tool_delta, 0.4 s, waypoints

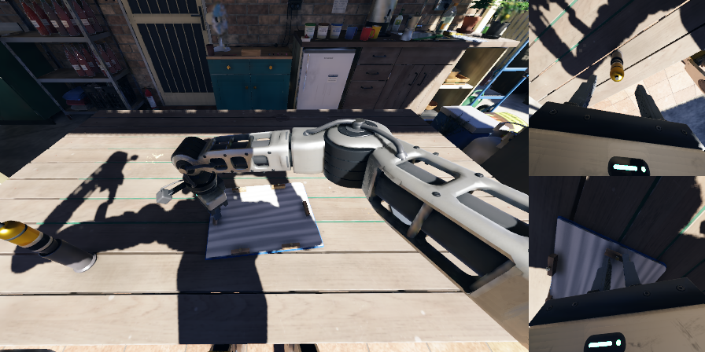R -144 438 267, 0 100 0, -70 0 72, 21. L -457 240 145, 0 100 0, 71 0 -70, 68. Base. Head 1 47. Camera 481, 0 73 68, 100 0 0

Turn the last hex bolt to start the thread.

R500500500500500429500 B500500500 E499495
